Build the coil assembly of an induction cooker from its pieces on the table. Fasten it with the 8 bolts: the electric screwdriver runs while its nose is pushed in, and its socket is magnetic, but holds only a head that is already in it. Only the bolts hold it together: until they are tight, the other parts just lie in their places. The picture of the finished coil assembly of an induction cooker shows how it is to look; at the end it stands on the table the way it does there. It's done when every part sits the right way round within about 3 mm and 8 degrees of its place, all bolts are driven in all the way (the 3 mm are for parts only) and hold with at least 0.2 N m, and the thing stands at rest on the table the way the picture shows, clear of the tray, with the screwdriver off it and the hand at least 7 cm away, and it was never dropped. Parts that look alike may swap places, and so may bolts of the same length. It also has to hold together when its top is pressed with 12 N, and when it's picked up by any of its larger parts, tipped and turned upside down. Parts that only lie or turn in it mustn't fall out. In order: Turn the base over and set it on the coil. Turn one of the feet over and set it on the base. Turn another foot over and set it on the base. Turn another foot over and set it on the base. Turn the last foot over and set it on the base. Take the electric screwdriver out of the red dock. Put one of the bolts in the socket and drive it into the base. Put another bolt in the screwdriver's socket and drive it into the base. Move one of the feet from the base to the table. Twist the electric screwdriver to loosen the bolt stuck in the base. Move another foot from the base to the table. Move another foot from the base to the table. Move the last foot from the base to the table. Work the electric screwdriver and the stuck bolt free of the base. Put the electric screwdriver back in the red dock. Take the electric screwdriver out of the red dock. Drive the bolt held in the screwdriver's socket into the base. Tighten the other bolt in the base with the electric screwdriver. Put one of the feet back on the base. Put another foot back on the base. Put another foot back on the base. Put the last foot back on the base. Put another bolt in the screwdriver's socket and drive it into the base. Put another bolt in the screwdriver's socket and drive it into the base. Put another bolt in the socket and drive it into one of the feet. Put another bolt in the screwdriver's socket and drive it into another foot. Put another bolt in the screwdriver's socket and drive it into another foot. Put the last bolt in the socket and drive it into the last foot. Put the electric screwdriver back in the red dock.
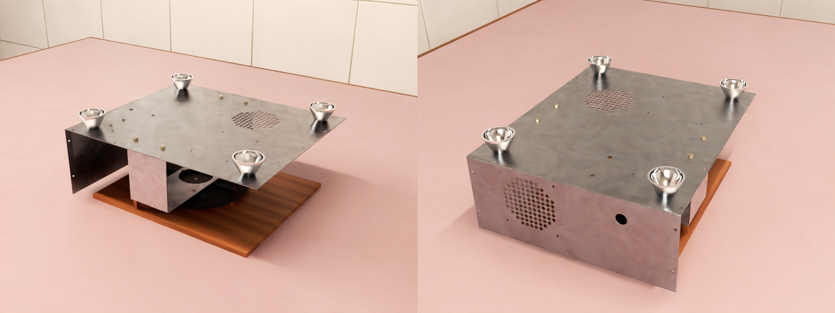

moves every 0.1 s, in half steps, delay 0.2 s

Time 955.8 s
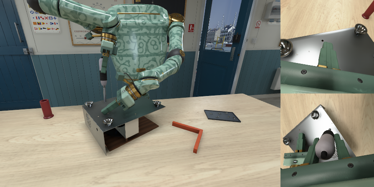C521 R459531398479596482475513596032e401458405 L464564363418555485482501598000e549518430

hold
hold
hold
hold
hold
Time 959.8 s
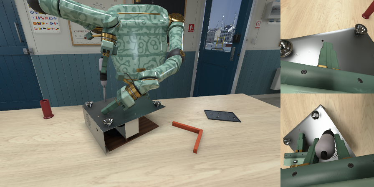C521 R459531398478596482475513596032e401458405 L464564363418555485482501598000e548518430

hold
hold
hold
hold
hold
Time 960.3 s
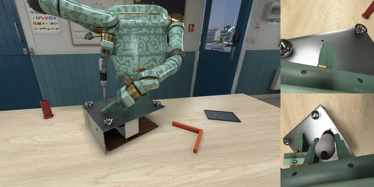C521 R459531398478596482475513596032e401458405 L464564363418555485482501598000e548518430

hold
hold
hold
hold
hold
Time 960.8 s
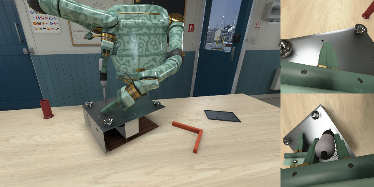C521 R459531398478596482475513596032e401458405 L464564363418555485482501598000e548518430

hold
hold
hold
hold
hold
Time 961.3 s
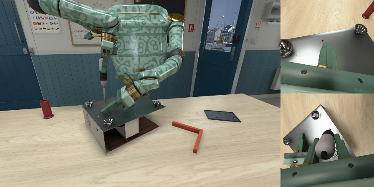C521 R459531398478596482475513596032e401458405 L464564363418555485482501598000e548518430

hold
hold
hold
hold
hold
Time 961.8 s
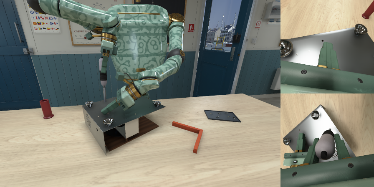C521 R459531398478596482475513596032e401458405 L464564363418555485482501598000e548518430

hold
hold
hold
hold
hold
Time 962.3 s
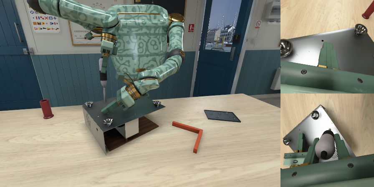C521 R459531398478596482475513596032e401458405 L464564363418555485482501598000e548518430

hold
hold
hold
hold
hold
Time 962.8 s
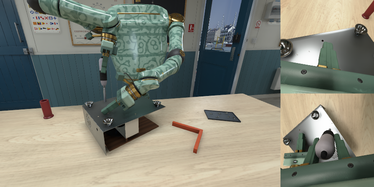C521 R459531398478596482475513596032e401458405 L464564363418555485482501598000e548518430

hold
hold
hold
hold
hold
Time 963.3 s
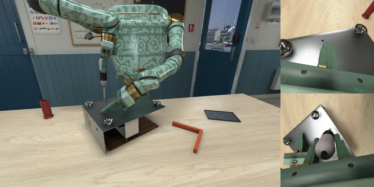C521 R459531398478596482475512596032e401458405 L464564363418555485482501598000e548518430

hold
hold
hold
hold
hold
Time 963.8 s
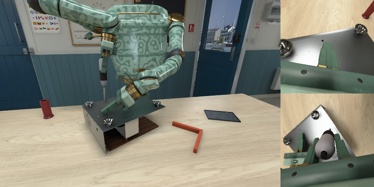C521 R459531398478596482475513596032e401458405 L464564363418555485482501598000e548518430

hold
hold
hold
hold
hold
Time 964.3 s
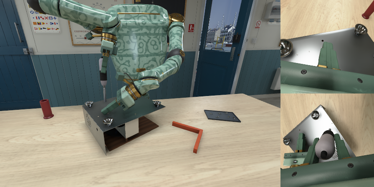C521 R459531398478596482475513596032e401458405 L464564363418555485482501598000e548518430

hold
hold
hold
hold
hold
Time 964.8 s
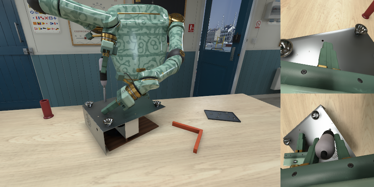C521 R459531398478596482475513596032e401458405 L464564363418555485482501598000e548518430

hold
hold
hold
hold
hold
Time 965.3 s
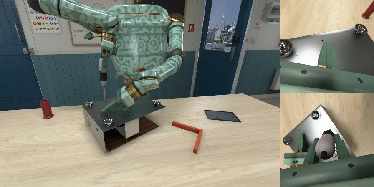C521 R459531398478596482475513596032e401458405 L464564363418555485482501598000e549518430

hold
hold
hold
hold
hold
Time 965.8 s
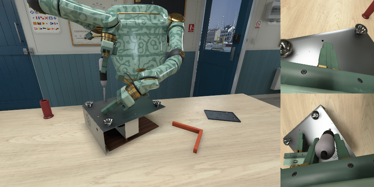C521 R459531398478596482475513596032e401458405 L464564363418555485482501598000e548518430

hold
hold
hold
hold
hold
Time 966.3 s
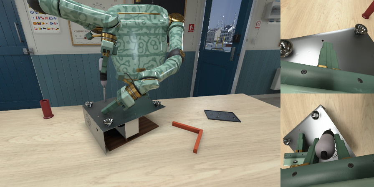C521 R459531398478596482475513596032e401458405 L464564363418555485482501598000e548518430

hold
hold
hold
hold
hold
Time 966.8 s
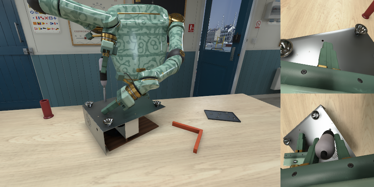C521 R459531398478596482475513596032e401458405 L464564363418555485482501598000e548518430

hold
hold
hold
hold
hold
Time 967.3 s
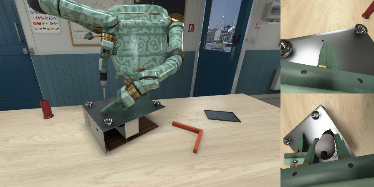C521 R459531398478596481475513596032e401458405 L464564363418555485482501598000e549518430

hold
hold
hold
hold
hold
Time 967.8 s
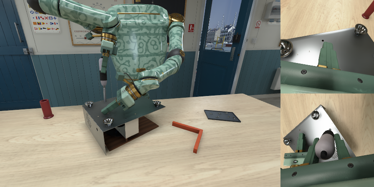C521 R459531398478596481475513596032e401458405 L464564363418555485482501598000e549518430

hold
hold
hold
hold
hold
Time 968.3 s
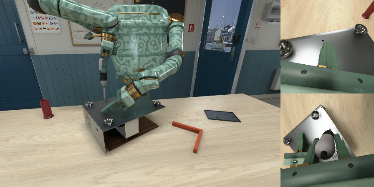C521 R459531398479596482475513596032e401458405 L464564363418555485482501598000e549518430

hold
hold
hold
hold
hold
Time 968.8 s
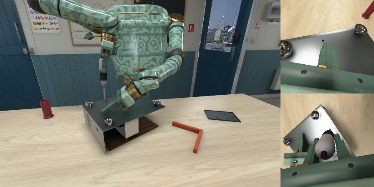C521 R459531398479596482475513596032e401458405 L464564363418555485482501598000e549518430

hold
hold
hold
hold
hold
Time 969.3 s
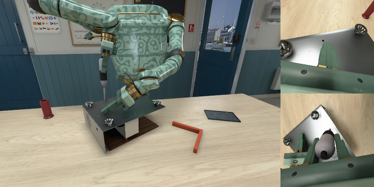C521 R459531398479596482475513596032e401458405 L464564363418555485482501598000e549518430

hold
hold
hold
hold
hold
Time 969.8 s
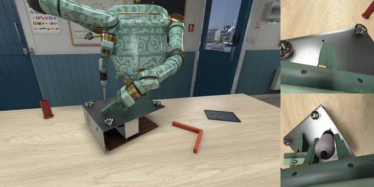C521 R459531398479596482475513596032e401458405 L464564363418555485482501598000e548518430

hold
hold
hold
hold
hold
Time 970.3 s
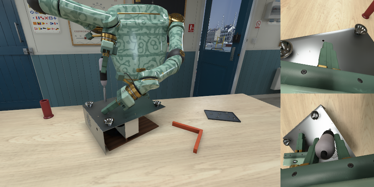C521 R459531398479596482475513596032e401458405 L464564363418555485482501598000e549518430

hold
hold
hold
hold
hold
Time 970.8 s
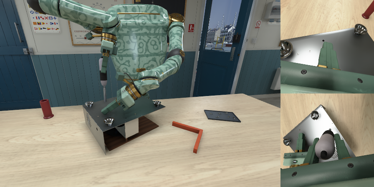C521 R459531398479596482475513596032e401458405 L464564363418555485482501598000e549518430

hold
hold
hold
hold
hold
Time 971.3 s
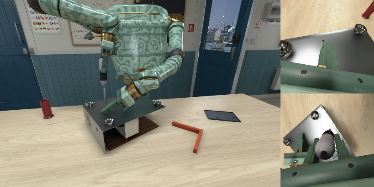C521 R459531398479596481475513596033e401458405 L464564363418555485482501598000e549518430

hold
hold
hold
hold
hold
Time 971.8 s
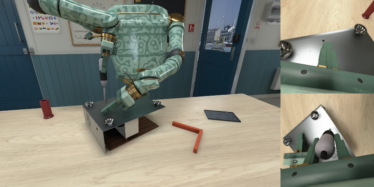C521 R459531398479596482475513596033e401458405 L464564363418555485482501598000e548518430

hold
hold
hold
hold
hold
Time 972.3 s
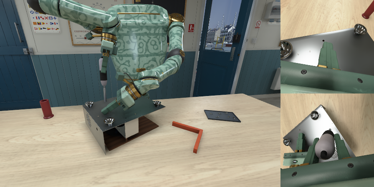C521 R459531398479596482475513596032e401458405 L464564363418555485482501598000e548518430

hold
hold
hold
hold
hold
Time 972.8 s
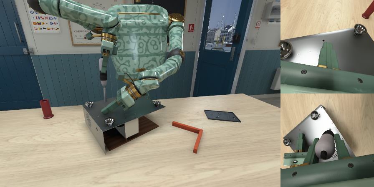C521 R459531398478596482475513596032e401458405 L464564363418555485482501598000e549518430

hold
hold
hold
hold
hold
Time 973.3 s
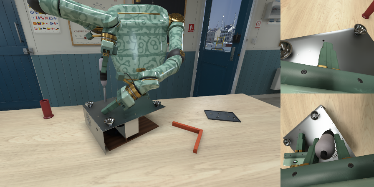C521 R459531398478596482475513596033e401458405 L464564363418555485482501598000e549518430

hold
hold
hold
hold
hold
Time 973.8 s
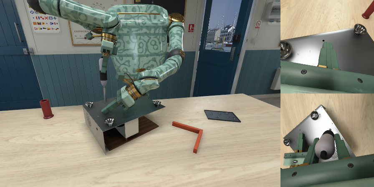C521 R459531398478596481475513596033e401458405 L464564363418555485482501598000e549518430

hold
hold
hold
hold
hold
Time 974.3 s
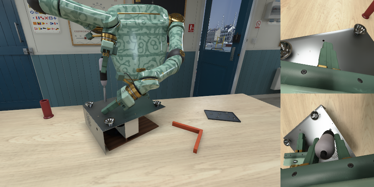C521 R459531398478596481475513596033e401458405 L464564363418555485482501598000e549518430

hold
hold
hold
hold
hold
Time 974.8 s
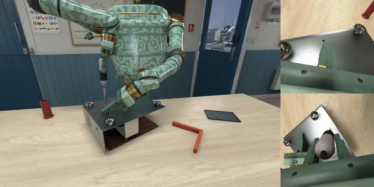C521 R459531398478596482475513596033e401458405 L464564363418555485482501598000e549518430

hold
hold
hold
hold
hold
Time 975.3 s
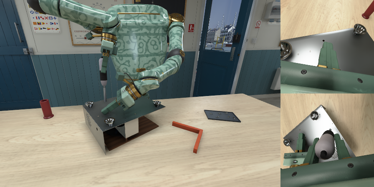C521 R459531398478596482475513596033e401458405 L464564363418555485482501598000e549518430

hold
hold
R504496495495500499500
R503496493496500498500 L505530504
R503496493497500499500
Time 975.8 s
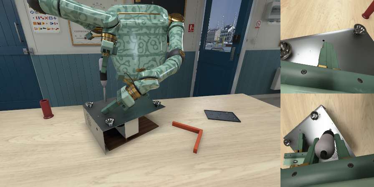C521 R459531398478596482475512596032e401458405 L464564363418555485482501598000e549518430

R503496493499500498500
R503496493499500498500
R503496493
hold
hold
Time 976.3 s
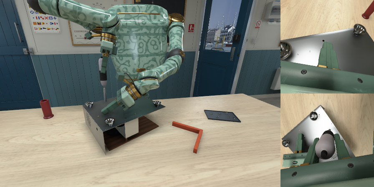C521 R459531397478596485475509596032e401458405 L464564363418555485482501598000e548518430

hold
hold
hold
hold
hold
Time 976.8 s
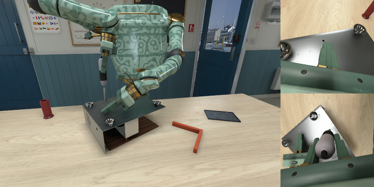C521 R459531397478596485475509596032e401458405 L464564363418555485482501598000e548518430

hold
hold
R501498495497500499500
hold
R501498495497500499500
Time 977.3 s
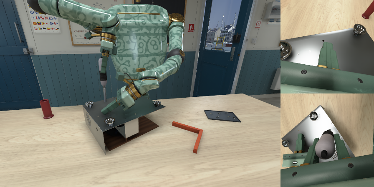C521 R459531397478597486475509597032e401458405 L464564363418555485482501598000e548518430

R501498495498500501500
hold
R501498495500500500500
hold
hold
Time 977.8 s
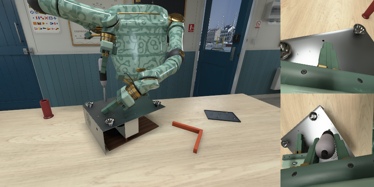C521 R459531397478597488475507597031e401458405 L464564363418555485482501598000e548518430

hold
hold
hold
hold
hold
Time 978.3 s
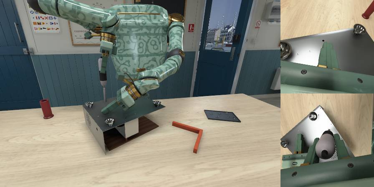C521 R459531397478597488475507597031e401458405 L464564363418555485482501598000e548518430

hold
hold
hold
hold
hold
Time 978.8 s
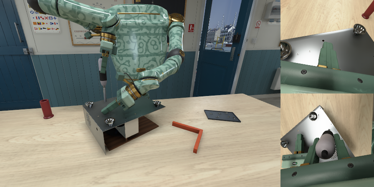C521 R459531397478597488475507597031e401458405 L464564363418555485482501598000e548518430

hold
hold
hold
hold
hold
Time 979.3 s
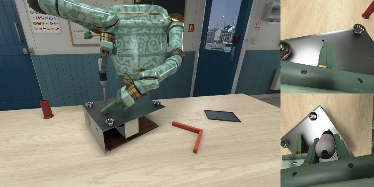C521 R459531397478597488475507597031e401458405 L464564363418555485482501598000e548518430

hold
hold
hold
hold
hold
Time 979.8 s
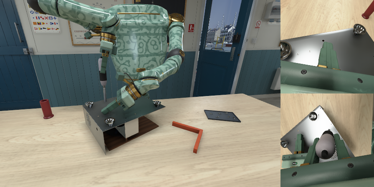C521 R459531397478597488475507597031e401458405 L464564363418555485482501598000e548518430

hold
hold
hold
hold
hold
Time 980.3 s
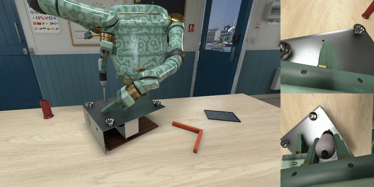C521 R459531397478597488475507597031e401458405 L464564363418555485482501598000e548518430

hold
hold
hold
hold
hold
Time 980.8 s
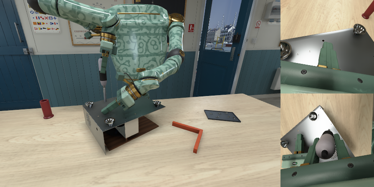C521 R459531397478597488475506597031e401458405 L464564363418555485482501598000e548518430

hold
R500498496500500500500
hold
R501498497500500500500
hold
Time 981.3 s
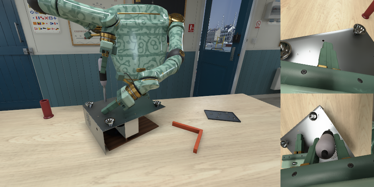C521 R458531397478597488475506597031e401459405 L464564363418555485482501598000e548518430

hold
R501498497500500500500
hold
hold
hold
